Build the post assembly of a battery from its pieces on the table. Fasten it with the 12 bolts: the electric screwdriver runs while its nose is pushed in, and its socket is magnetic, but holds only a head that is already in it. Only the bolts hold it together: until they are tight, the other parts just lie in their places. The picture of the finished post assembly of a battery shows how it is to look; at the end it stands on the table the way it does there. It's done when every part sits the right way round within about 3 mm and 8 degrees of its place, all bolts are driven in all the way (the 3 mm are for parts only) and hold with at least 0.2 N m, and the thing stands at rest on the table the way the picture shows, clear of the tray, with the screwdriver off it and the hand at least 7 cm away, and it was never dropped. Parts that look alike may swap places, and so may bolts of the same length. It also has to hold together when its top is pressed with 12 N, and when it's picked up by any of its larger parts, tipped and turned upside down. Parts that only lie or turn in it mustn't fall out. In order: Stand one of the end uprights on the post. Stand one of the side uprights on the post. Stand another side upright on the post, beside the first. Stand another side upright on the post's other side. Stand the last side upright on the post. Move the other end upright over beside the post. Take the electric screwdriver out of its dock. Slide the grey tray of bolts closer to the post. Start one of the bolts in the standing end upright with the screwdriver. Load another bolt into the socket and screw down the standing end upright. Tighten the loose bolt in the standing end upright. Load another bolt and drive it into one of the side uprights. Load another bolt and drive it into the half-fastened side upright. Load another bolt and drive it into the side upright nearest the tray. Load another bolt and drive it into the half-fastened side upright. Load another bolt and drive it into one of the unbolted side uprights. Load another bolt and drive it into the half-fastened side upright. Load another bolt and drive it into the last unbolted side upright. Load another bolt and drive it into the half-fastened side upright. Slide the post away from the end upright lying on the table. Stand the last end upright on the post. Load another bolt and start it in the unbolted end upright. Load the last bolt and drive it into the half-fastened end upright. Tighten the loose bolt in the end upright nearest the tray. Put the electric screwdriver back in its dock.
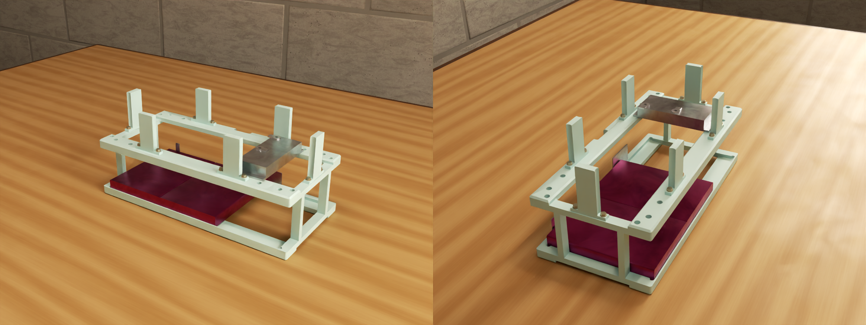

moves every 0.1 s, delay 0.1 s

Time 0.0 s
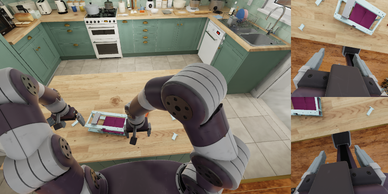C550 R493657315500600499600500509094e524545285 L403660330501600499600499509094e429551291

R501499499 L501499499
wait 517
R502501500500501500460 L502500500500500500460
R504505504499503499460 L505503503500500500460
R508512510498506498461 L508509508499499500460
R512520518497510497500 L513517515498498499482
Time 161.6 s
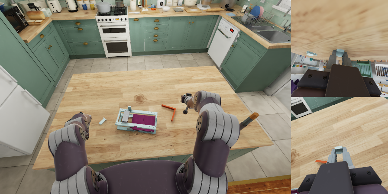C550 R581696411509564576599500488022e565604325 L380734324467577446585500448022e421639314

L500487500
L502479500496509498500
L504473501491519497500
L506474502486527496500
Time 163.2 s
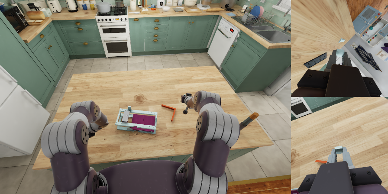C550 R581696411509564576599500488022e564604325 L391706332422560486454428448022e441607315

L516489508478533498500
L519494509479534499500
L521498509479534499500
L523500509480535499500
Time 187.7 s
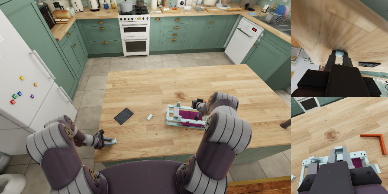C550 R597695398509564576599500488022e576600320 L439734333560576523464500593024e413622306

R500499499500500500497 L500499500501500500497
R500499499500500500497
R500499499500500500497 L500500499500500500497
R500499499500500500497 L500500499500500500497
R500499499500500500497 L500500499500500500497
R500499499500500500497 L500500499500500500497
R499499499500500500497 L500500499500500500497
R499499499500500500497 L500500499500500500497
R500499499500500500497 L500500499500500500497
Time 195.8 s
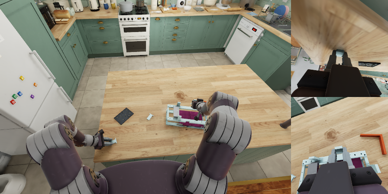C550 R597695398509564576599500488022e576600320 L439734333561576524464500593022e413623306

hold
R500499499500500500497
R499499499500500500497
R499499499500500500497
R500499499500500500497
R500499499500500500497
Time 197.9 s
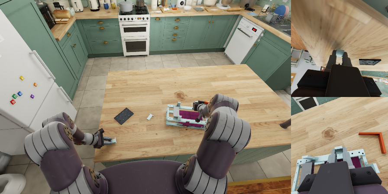C550 R601700397509564576599501488022e579604320 L439729333558579521469498595022e415616307

R502502498500500499497 L498491500502525518500
L497494501503526519497
L497494502503527520497
L497493502504527520497
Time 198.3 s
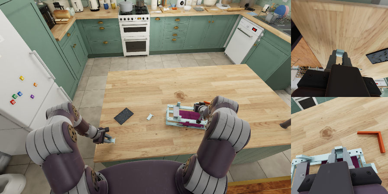C550 R603702396510564576599500487022e579606320 L438724333539592506505491599022e423605311

L497493503505528519497
L497492504506529519497
L497491505507529519497
L498491506508530518497
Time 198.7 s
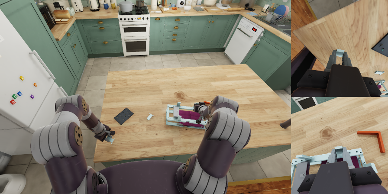C550 R603702396510564576599500487022e579606320 L437722335513599502548492588022e434598315

L498490507510530517497
L499489507511530516497
L500488507512531514497
L500487508513530512497
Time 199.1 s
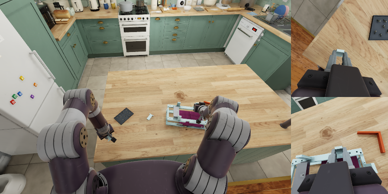C550 R603702396510564576599500487022e579606320 L436717338491598516582498557022e442592318

L501486509515528510497
L502486510517525507497
L503486511518523504497
L504485511519520501497
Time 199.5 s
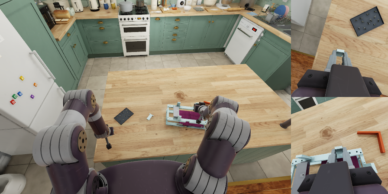C550 R603702396510564576599500487022e579606320 L436711343490589545599505514022e442591314

L504484510520516498497
L504485508520512496497
L504487507518509495497
L502491505513506496497
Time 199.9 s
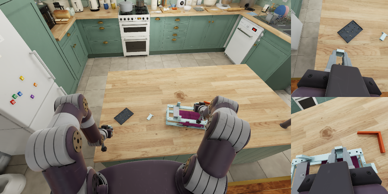C550 R603702396510564576599500487022e579606320 L439705347503574567600502493022e436593311

L500495502508503498497
L499498500504501499500
L499499499
hold
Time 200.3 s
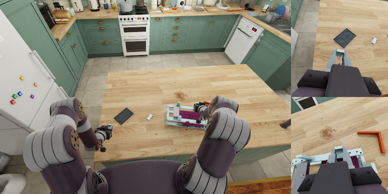C550 R603702396510564576599500487022e579606320 L439703349509564576599500488022e432597309

hold
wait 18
R500501499
R500503498501500500500
R499504498502500500500
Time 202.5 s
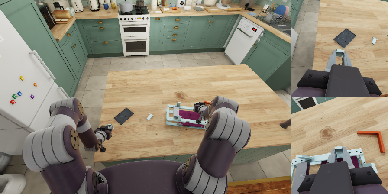C550 R603703397510564576599500487022e580607320 L439703349509564576599500488022e432597309

R499504499
R500502499501500500500
R500501499
hold
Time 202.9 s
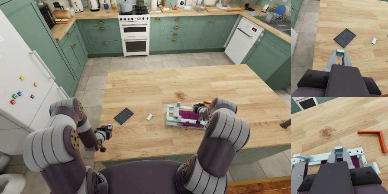C550 R603705396510563577599500487022e580609320 L439703349509564576599500488022e432597309

R499500499
R499500499
hold
R500500499
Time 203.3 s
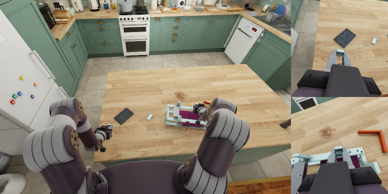C550 R603705396510563577599500487022e580610320 L439703349509564576599500488022e432597309

R500500499
R500500499
hold
R499500499
R499501499
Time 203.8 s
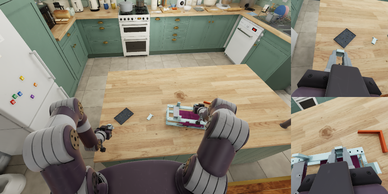C550 R603706396510562578599500487022e580610320 L439703349509564576599500488022e432597309

R500499499
hold
hold
hold
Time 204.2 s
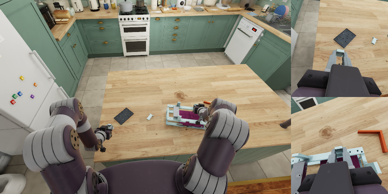C550 R603706396510563577599500488022e580610320 L439703349509564576599500488022e432597309

hold
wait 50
R499499499500500500514
R499499499500500500511
hold
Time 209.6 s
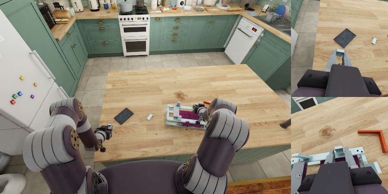C550 R603706396510563577599500488035e580610320 L439703349509564576599500488022e432597309

hold
R500498498
R499494494
R498489488500500500511
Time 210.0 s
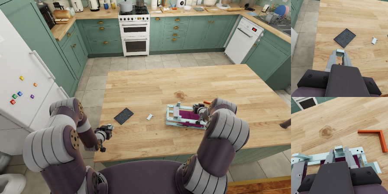C550 R603706396510563577599500488033e580610320 L439703349509564576599500488022e432597309

R496479482500499499500
R490474480497496498500
R472480487492487492500
R455490495487477486500
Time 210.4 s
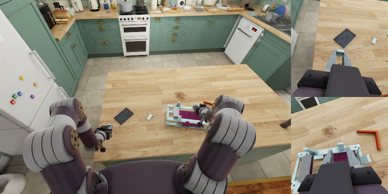C550 R599697389508565576600497492044e579600317 L439703349509564576599500488022e432597310

R448495499484473483500
R447497498485471482500
R447498498487470482500
R447500497488469481500
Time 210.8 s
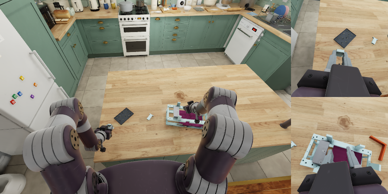C550 R578696388499579562591475534044e569591318 L439703349509564576599500488022e432597309

R448500497488468480500
R448500497489468480500
R449500498491468479500
R450501498493467479500
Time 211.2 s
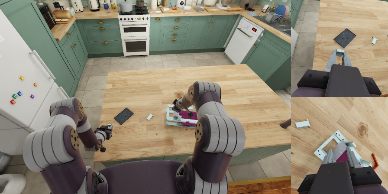C550 R555696387499588547554461575044e555586322 L439703349509564576599500488022e432597309

R451501498494467479500
R452502498494468478500
R456511498495468477500
R461522499495469476500
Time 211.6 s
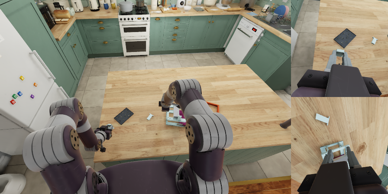C550 R534697386508591540498460592044e539586325 L439703349509564576599500488022e432597309

R467531500495471476500
R472537500496473476500
R474539500498474477500
R474538501500475477500
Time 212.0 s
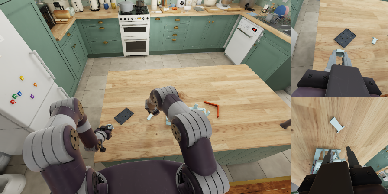C550 R521712386525588540447478582044e522600328 L440703349509564576599500488022e432597309

R476534502502478479500
R479530501502481482500
R485521501502486488500
R491512500502492493500
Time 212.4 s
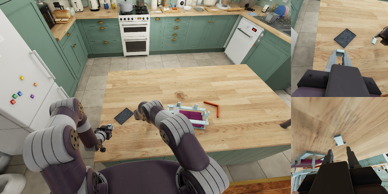C550 R511726387536579550420498561044e510620326 L440703349509564576599500488022e432597309

R497505500
R500501500501499500500
hold
R501499499
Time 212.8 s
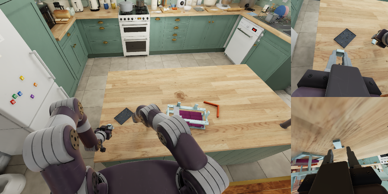C550 R509728387537576553418501557044e508626324 L440703349509564576599500488022e432597309

hold
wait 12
R501500499500500500497
R501501498500499500500
R501502498500499500497
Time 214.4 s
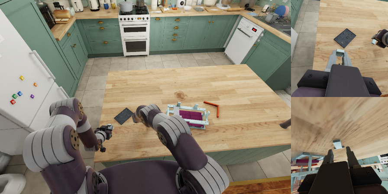C550 R509729387537577553417500556041e508626324 L440703349509564576599500488022e432597309

R502503497500500500497
R502504497500500500496
R501504498
R501503499
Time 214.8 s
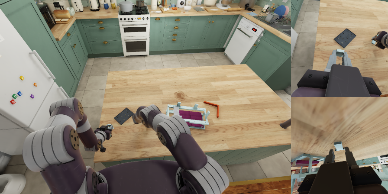C550 R509731386536577553417501556036e508628324 L440703349509564576599500488022e432597309

R501503499
R501503499
R501503499
R501503499
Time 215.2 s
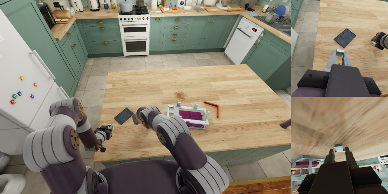C550 R510732386536577553417501556036e508630324 L440703349509564576599500488022e432597309

R501503499
hold
R500500499
R500500499
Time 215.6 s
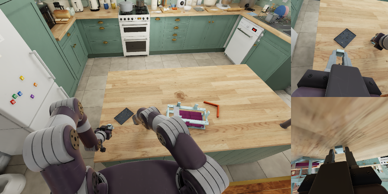C550 R510733386536577553417501556036e508631324 L440703349509564576599500488022e432597309

R501501499
R501501499
hold
R501501499
R501499499
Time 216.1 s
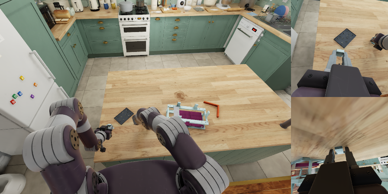C550 R509734387536576553417500556036e508631324 L440703349509564576599500488022e432597309

hold
hold
hold
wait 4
R501499499500500500497
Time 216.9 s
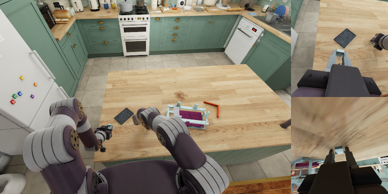C550 R510734386536577553417501556036e508631324 L440703349509564576599500488022e432597309

hold
R500499499500500501497
hold
R501499500500500500497
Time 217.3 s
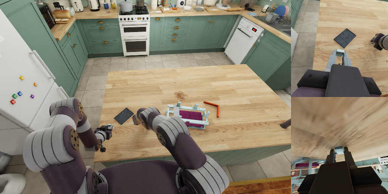C550 R509734386536577553417500556030e508631324 L440703349509564576599500488022e432597309

hold
R501499499500500500497
hold
R501499499500500500497
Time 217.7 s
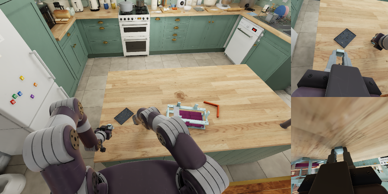C550 R509734386536577553417500556024e508631324 L440703349509564576599500488022e432597309

hold
R501499499501500500497
hold
R500499499500500500497
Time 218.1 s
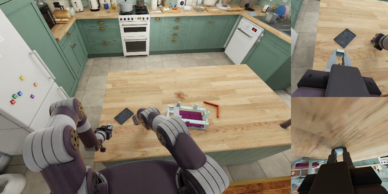C550 R510734386536576553417500556022e508631324 L440703349509564576599500488022e432597309

R500499499500500500497
R501500499500500500497
R501499500500500500497
R501499499500500500497
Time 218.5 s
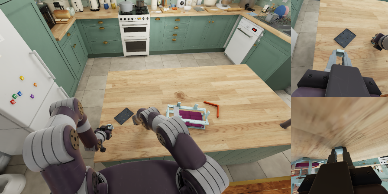C550 R509734386536577553417500556022e508631324 L440703349509564576599500488022e432597309

R501499499500500500497
R501499499500500501497
R501499499500500501497
R501494499500500500497
R501488500500500500497
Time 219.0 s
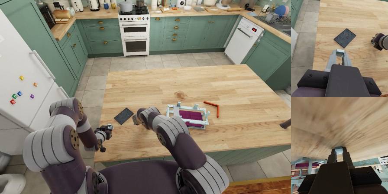C550 R509734386536577553417500556022e508631324 L440703349509564576599500488022e432597309

R502478500499501505497
R505470499498504512497
R507469499496507520497
R509472499495510525497
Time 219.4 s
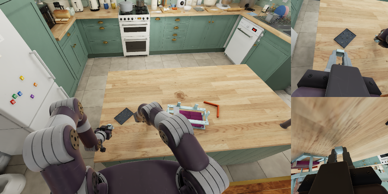C550 R510726386530580551419494558022e511620325 L440703349510564576599500488022e432597309

R510473499494511527497
R509474499494512527497
R509474499494513528497
R509473499493513528497
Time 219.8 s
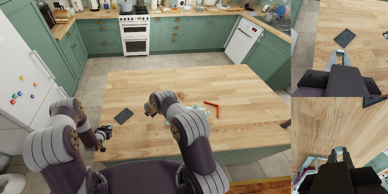C550 R513714386505591542436471571022e523603327 L439703349510564576599500488022e432597309

R510474499492513527497
R512477499491513527497
R518486498489513527497
R524494498487514527497
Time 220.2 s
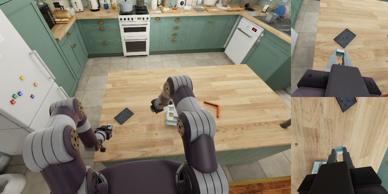C550 R517703387475591534466459584022e536589335 L440703349509564576599500488022e432597309

R529497499486514526497
R531497500485513526497
R533497501484511525497
R534497501484509524497
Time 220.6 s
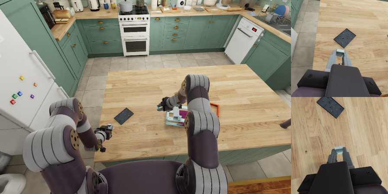C550 R528701387447581524499471596022e555594339 L439703349509564576599500488022e432597309

R536500501486506520497
R536505501488502515497
R528505500492500509497
R517503499495499505497
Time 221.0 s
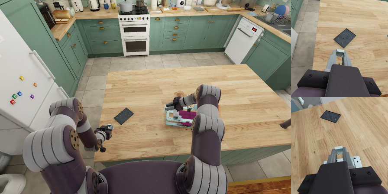C550 R545702388426566512513496599022e574613338 L439703349509564576599500488022e432597309

R508501499498500502497
R503500500500500500497
R500499500501500500500
R499499499500500500497
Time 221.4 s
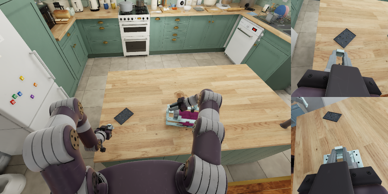C550 R548703388424564510512500599022e576616337 L439703349509564576599500488022e432597309

R500499499500500500497
R500499499500500500497
hold
hold
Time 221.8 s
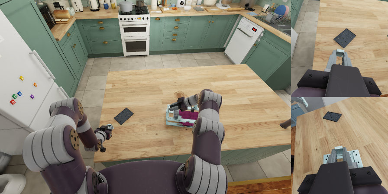C550 R548703388424564510512500599022e576617337 L439703349509564576599500488022e432597309

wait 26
R499499499501500500497
R499499499501500500497
R500499499500500500500
hold
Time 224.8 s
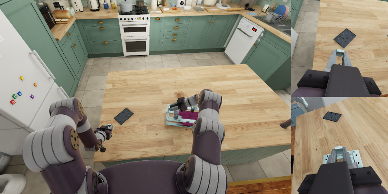C550 R548703389424564510512499599022e576616337 L439703349509564576599500488022e432597309

hold
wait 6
R499498499500500500497
R499498499500500500497
R500499499500500500497
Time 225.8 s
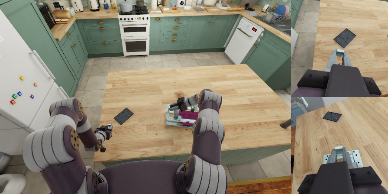C550 R548702389424564510512499599022e576617337 L439703349509564576599500488022e432597309

R500499499500500500497
R500499499500500500497
R499499499500500500497
R499499498500500500497
R500499498500500500497
R500499499501500500497
